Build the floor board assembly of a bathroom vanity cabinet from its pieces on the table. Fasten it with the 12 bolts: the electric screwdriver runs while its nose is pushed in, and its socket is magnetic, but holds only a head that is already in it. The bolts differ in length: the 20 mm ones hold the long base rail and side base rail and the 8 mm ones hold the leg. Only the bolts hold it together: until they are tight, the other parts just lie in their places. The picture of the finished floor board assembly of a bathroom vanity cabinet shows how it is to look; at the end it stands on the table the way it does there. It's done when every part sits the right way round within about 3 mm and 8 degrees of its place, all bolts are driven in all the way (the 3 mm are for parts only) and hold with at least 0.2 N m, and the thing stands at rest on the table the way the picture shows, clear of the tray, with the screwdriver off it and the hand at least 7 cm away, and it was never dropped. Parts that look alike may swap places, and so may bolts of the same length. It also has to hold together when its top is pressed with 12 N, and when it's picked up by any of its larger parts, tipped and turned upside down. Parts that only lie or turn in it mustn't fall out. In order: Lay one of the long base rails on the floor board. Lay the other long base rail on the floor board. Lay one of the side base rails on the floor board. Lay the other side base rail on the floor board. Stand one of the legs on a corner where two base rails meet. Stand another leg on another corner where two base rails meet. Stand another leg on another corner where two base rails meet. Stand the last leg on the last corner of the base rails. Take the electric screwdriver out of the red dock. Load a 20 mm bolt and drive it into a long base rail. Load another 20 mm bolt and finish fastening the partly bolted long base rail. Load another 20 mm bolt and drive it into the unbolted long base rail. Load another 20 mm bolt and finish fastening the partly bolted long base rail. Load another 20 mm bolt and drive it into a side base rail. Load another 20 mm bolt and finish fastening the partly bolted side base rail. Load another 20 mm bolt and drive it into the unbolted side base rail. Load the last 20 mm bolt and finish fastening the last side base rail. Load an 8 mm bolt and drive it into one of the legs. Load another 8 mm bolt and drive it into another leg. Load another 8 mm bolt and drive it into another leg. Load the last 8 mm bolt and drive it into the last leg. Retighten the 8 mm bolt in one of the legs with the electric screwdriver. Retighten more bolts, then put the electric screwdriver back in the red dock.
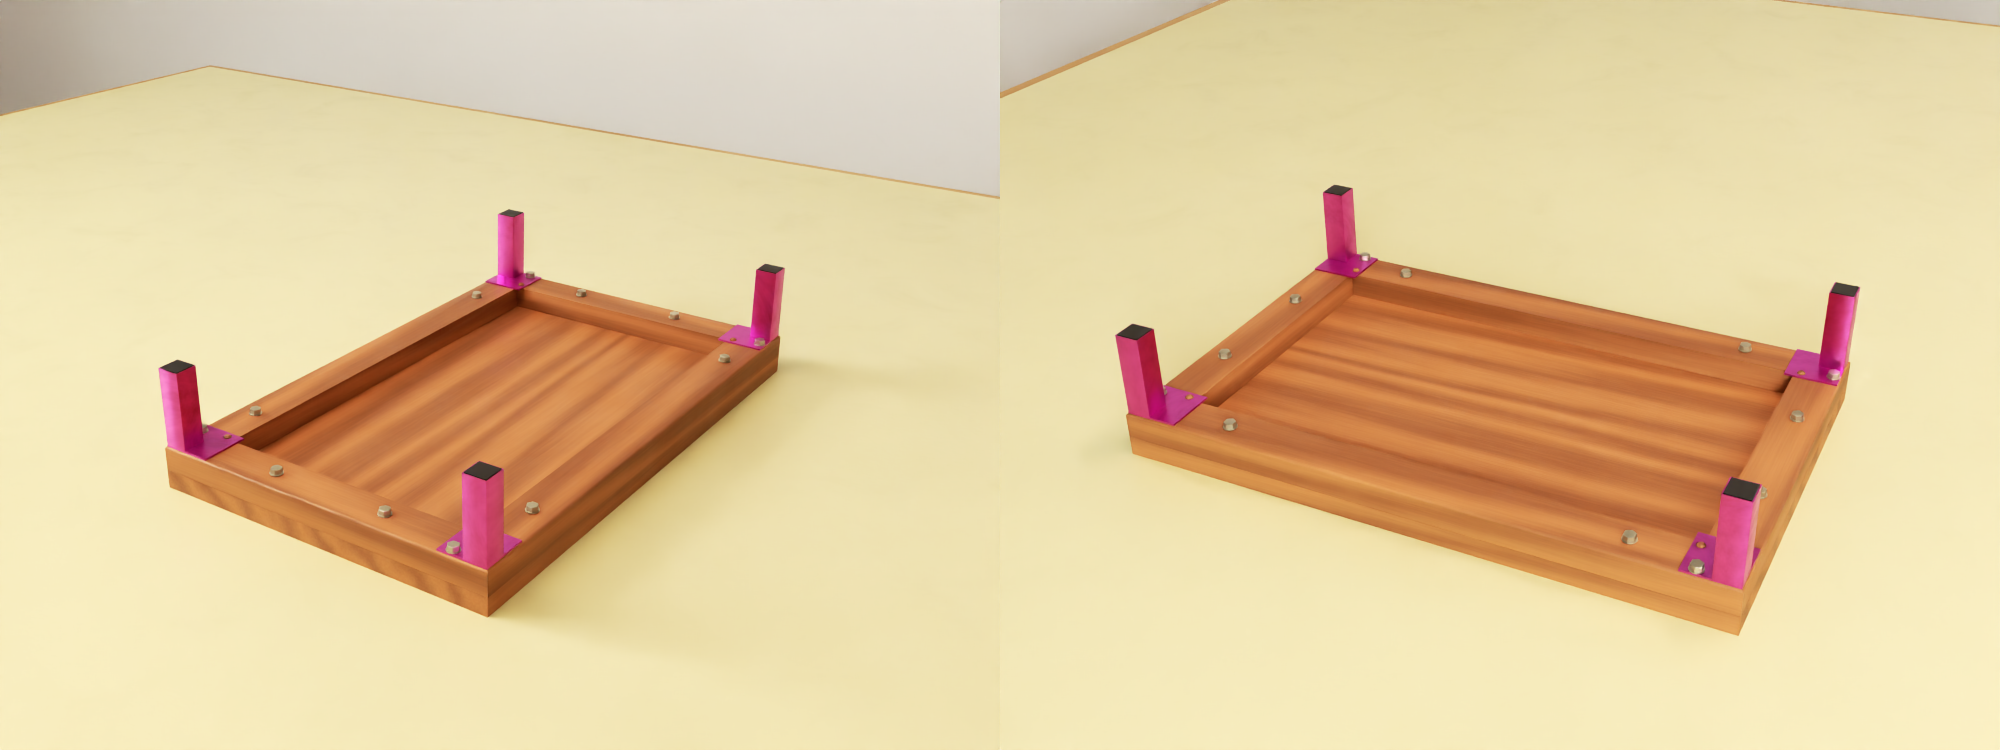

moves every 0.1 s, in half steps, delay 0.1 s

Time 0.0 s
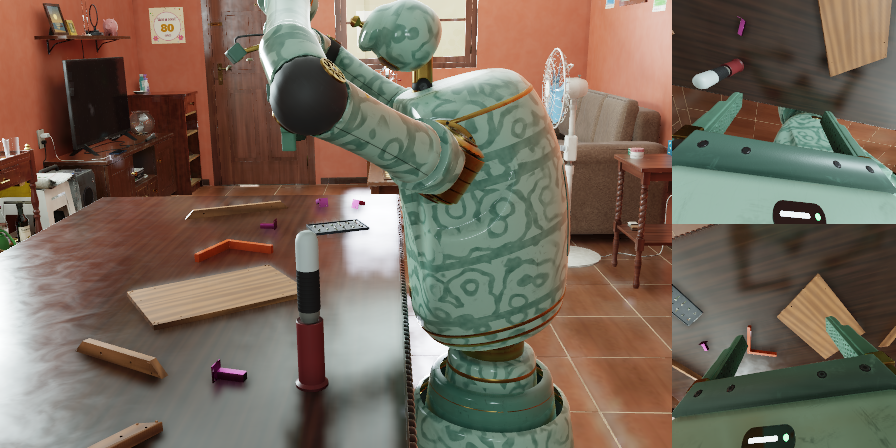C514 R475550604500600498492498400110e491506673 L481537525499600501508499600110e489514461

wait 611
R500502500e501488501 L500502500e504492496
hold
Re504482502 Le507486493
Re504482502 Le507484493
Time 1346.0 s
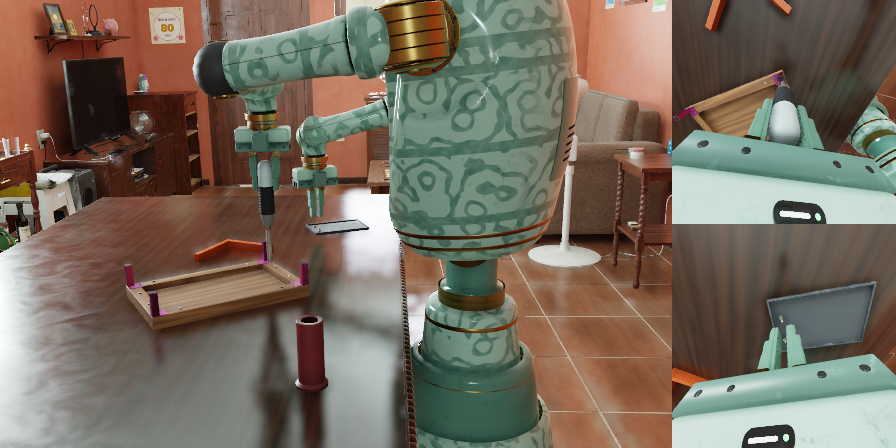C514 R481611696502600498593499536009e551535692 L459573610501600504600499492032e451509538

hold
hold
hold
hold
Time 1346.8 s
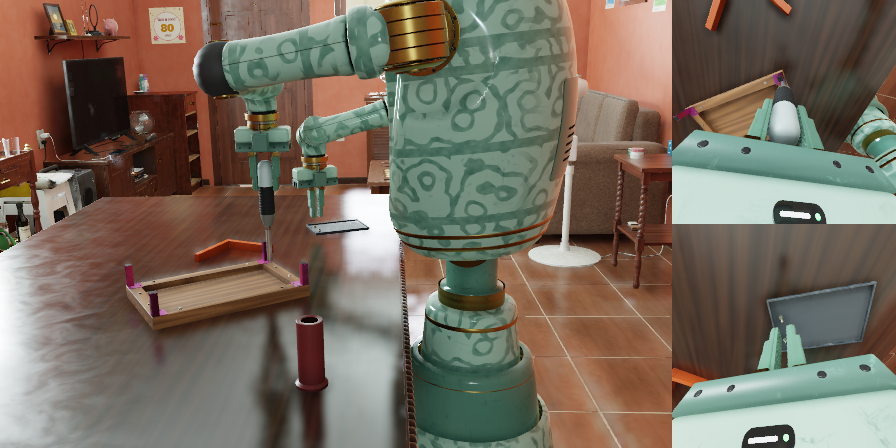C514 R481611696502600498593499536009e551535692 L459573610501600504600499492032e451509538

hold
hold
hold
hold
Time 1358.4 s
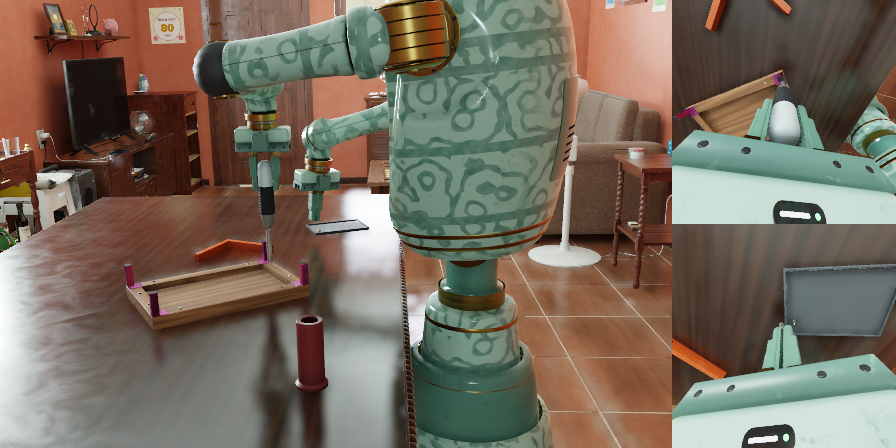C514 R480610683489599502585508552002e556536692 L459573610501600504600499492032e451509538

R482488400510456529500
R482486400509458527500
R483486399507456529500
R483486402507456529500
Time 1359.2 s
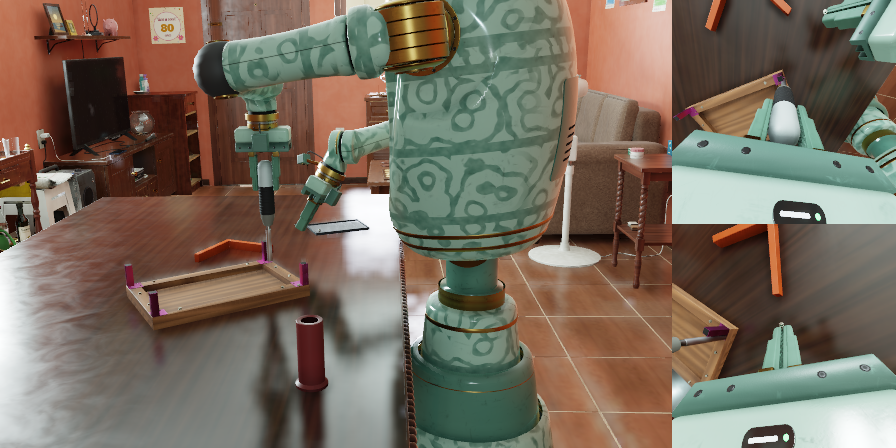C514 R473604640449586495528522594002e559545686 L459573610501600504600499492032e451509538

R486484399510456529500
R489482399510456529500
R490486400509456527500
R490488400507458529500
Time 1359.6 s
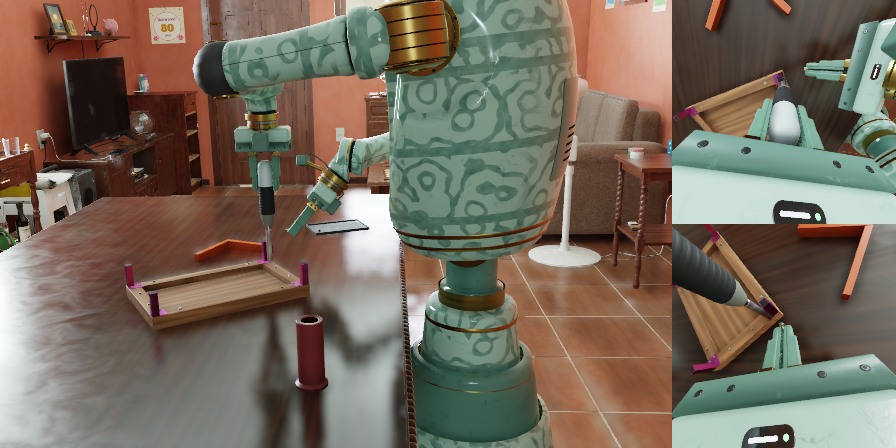C514 R469601618435574482491517598002e556552680 L459573610501600504600499492032e451509538

R492488402507458529500
R494492408507460526500 L500508497
R495506429508468520500 L500502497
R495522456504480513500 L500496497
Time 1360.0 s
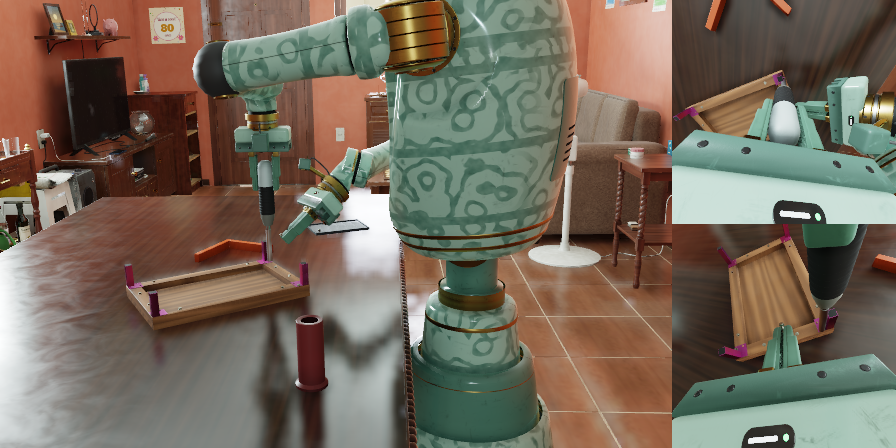C514 R468599596429561464458505591002e550556674 L459573609501600505600499492032e451509538

R497538479503490506500
R499548493
R500546500
R500538503500500500500
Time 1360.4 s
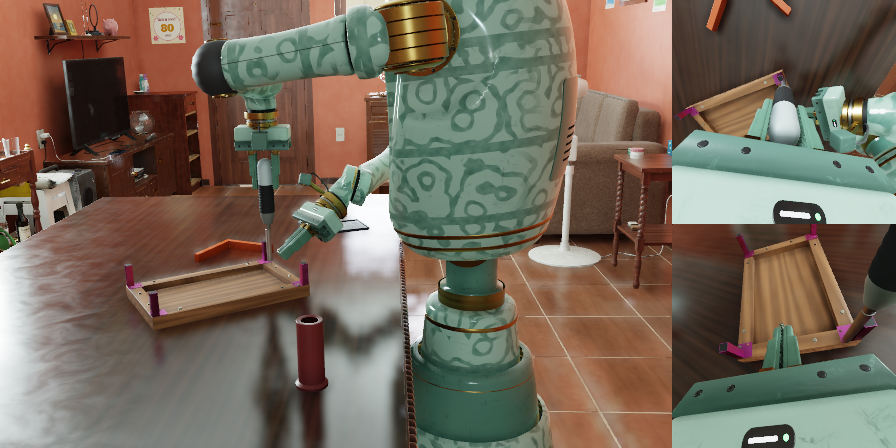C514 R467606590430558459450500586002e548558670 L458572609501600505600499492032e451508537

R501526501 L501510499
R501514501 L501516499
R501508501
hold
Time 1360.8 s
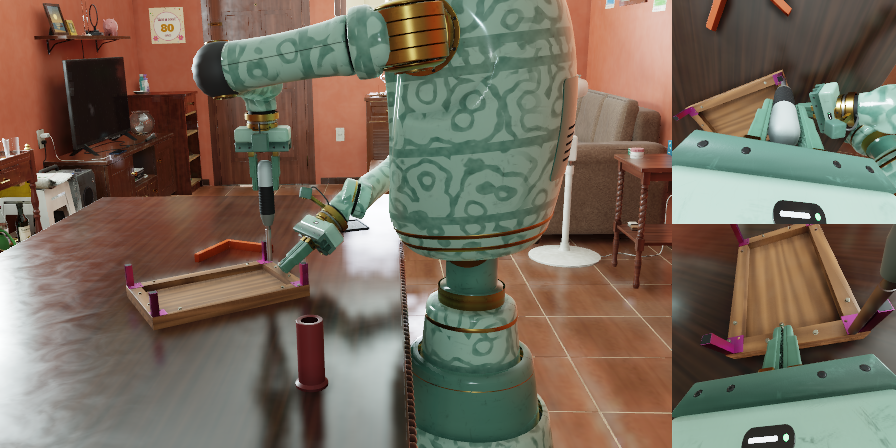C514 R467612590429557459450500586002e549560668 L459573609501600505600499493032e451509537

R500506503
hold
hold
hold
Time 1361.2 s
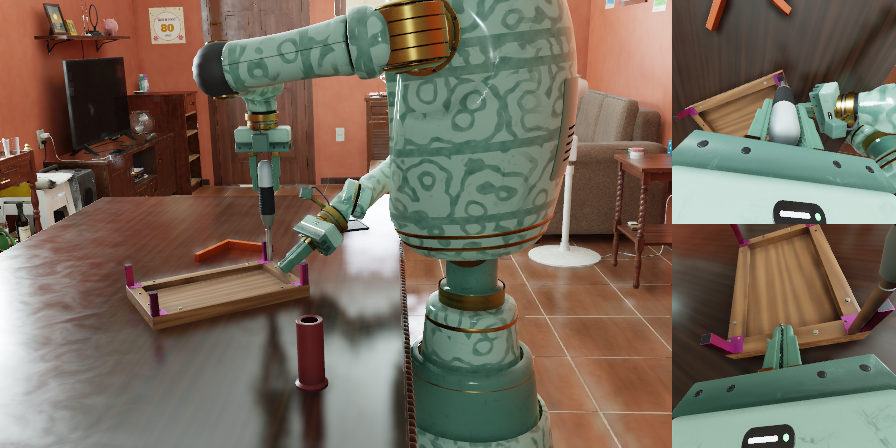C514 R467612590429557458449500586002e549560668 L459573609501600505600499492032e451509537

hold
hold
hold
hold
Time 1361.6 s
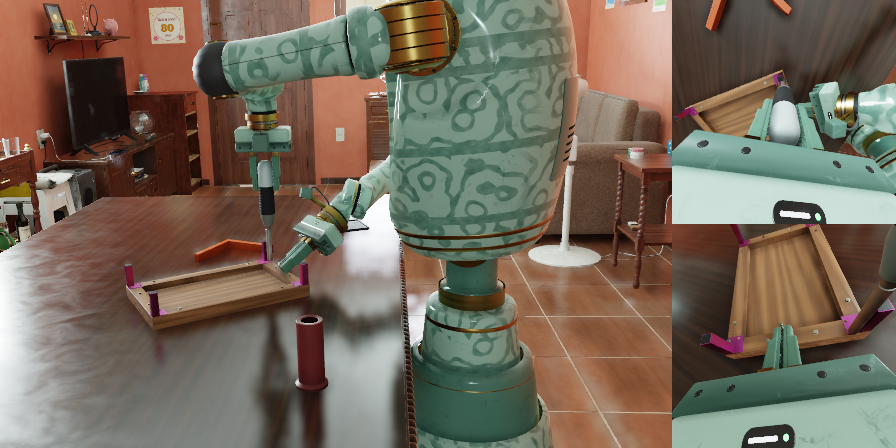C514 R467612590429557458449500586002e549560668 L459573609501600505600499492032e451509537

hold
L500482500
L500444500
L499426493500496497500
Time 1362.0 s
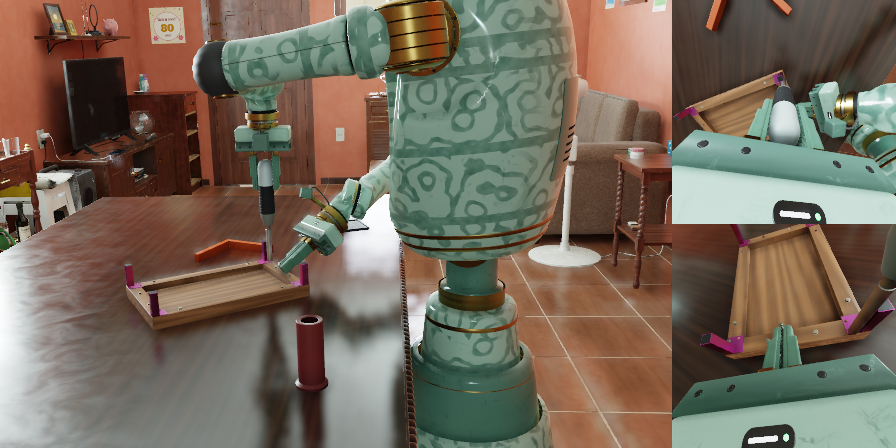C514 R467612590429557458449500586002e550560668 L459572609501600505600499493032e451508537

L496426484502492493500
L489442467503484486500
R499504501 L481458447505476482500
R499498501 L475472434507468478500
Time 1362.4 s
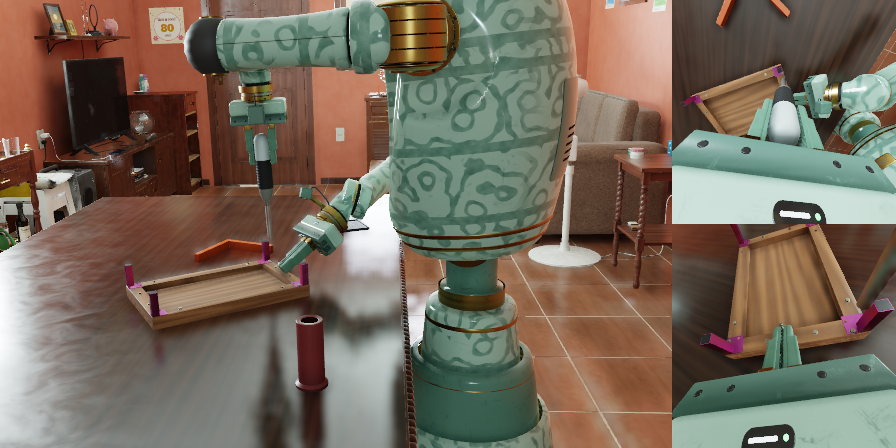C514 R467612590429557458449500586002e549560668 L458558606506600506600494499032e449499532

R499492501 L472478428508466473500
R500482500 L471480426507464472500
R501474499 L473480429507466472500
R501472499 L480488440507470475500
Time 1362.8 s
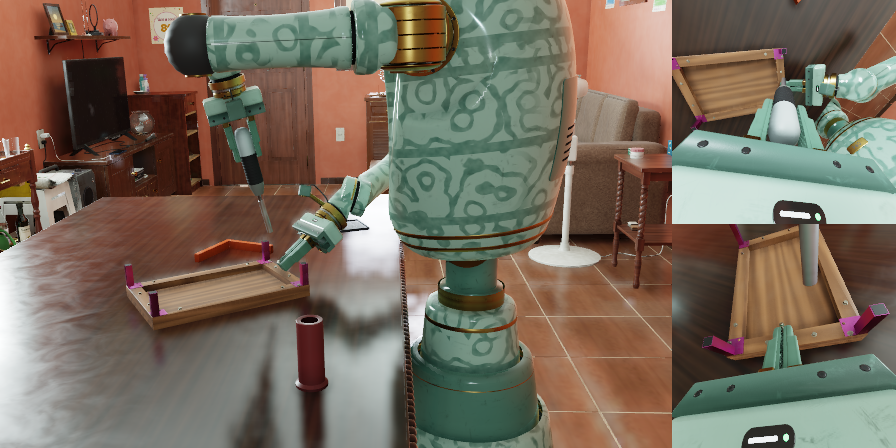C514 R466610590430558459450500586002e549559669 L452553591522596515594475522032e446499512

R501470499 L487500450505474479500
R501470499 L496510469502482487500
R500476500 L503518489502492493500
R501484501 L507518499
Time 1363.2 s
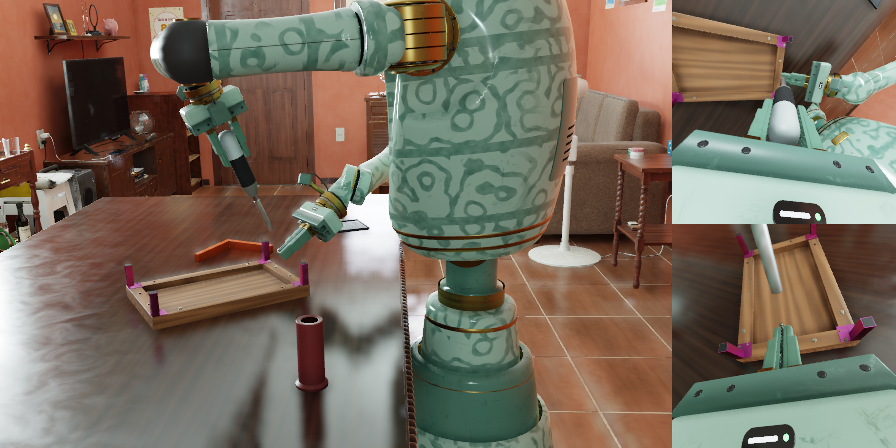C514 R467604590430558459450500586002e547557671 L449553580533591524583460538032e448501499

R501488501 L507514502500498500500
L504508502
hold
hold
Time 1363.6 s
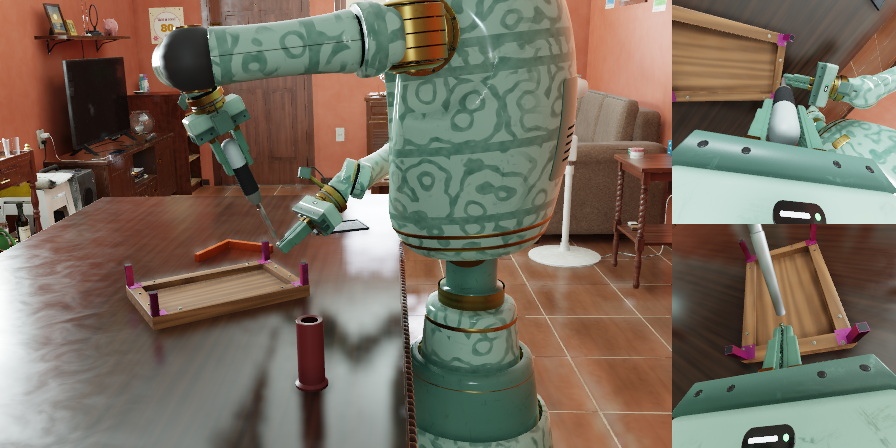C514 R467601590430558459450500586002e547556672 L450557580533591525583459539032e448504498

hold
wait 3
L501496499501500499500
hold
hold
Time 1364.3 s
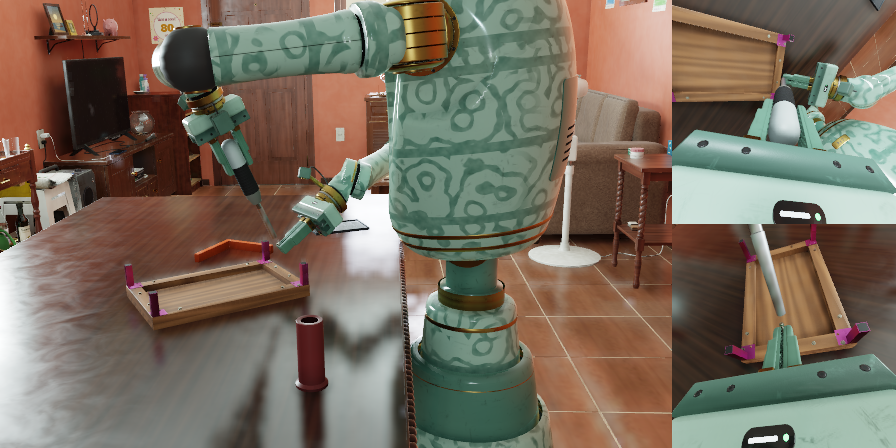C514 R467601590430558459450500586002e547557672 L450556580533591525582459539032e448504498

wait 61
L503500500
L504504499
L506506497
L507506499
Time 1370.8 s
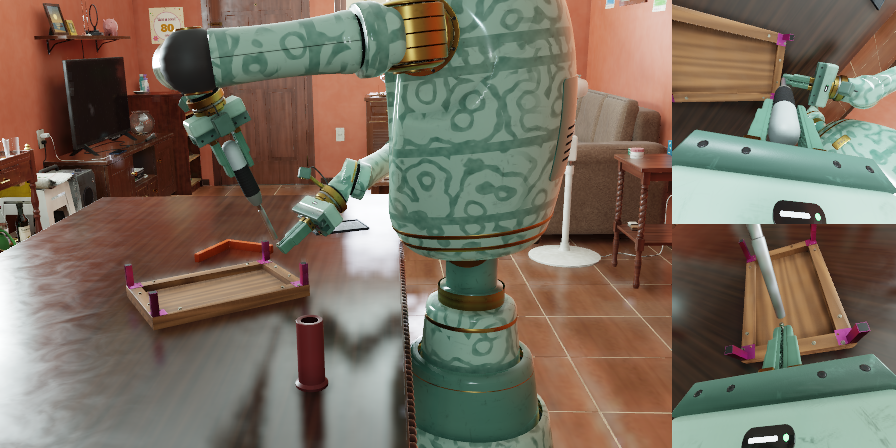C514 R467601590430558459450500586002e547557672 L451557580533591525582459539032e448504498

R500496500 L507508499
L506508500
L503506500
R501500499 L503502500
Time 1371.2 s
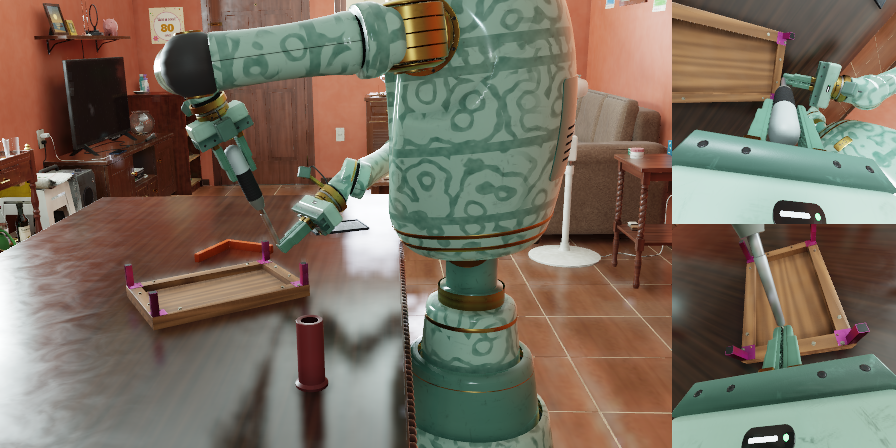C514 R467601590430558459450500586002e547556672 L452560580533591525582459539032e448505498

R501498499 L503502500501506501500
L503500503507518505500
L500500503511530506500
L497502500512534508500
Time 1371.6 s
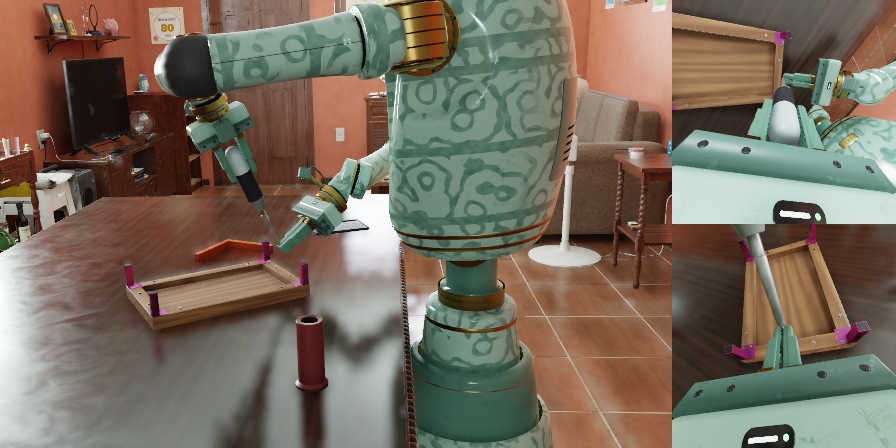C514 R467601590430558459450500586002e547556672 L452560580534591525587460530032e448506498

L499502496515534508500
L503500494514534509500
L506500497512534510500
L507500502512534508500
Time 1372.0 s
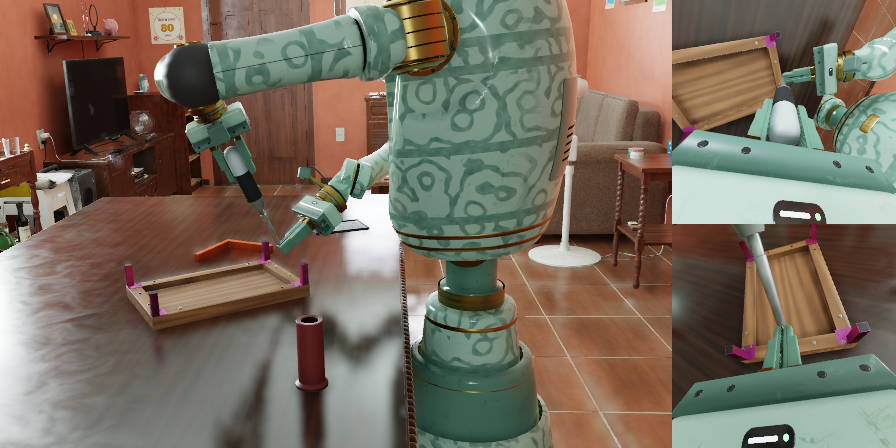C514 R467601590430558459450500586002e547556672 L451560580535590525593463502032e449509497

L504500504512534508500
L500500506512534508500
L497502503514534506500
L499502499515534508500
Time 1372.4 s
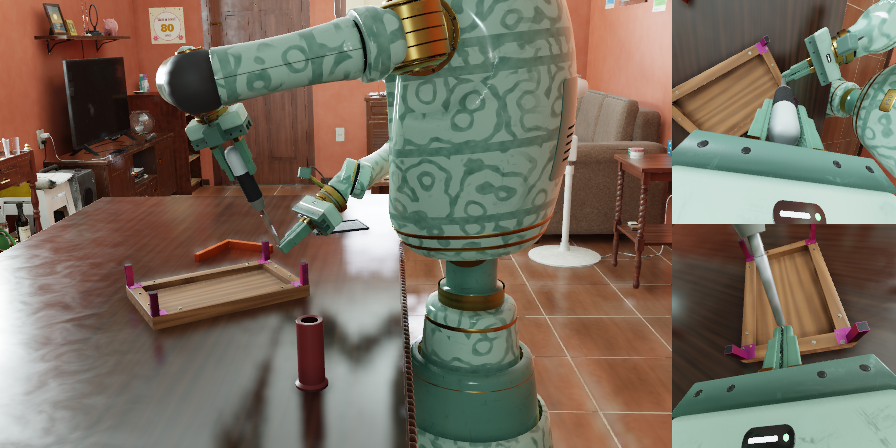C514 R467601590430558459450500586002e547556672 L451560580537590524591470471032e449512499

L502500496514534509500
L503500497514534509500
L504500499514534509500
L501498501512534508500
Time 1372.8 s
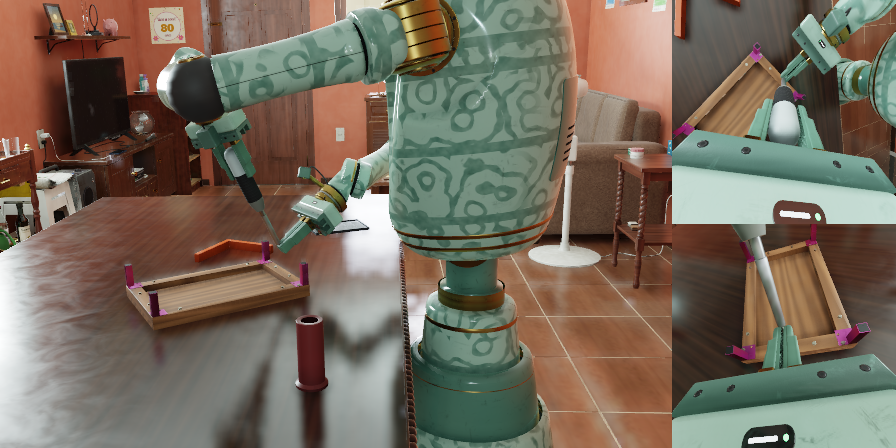C514 R467601590430558459450500586002e547556672 L451560580538589524583479448032e450514498

L501498501512534508500
L501498501512534508500
L501498501512532508500
L501498499512532508500
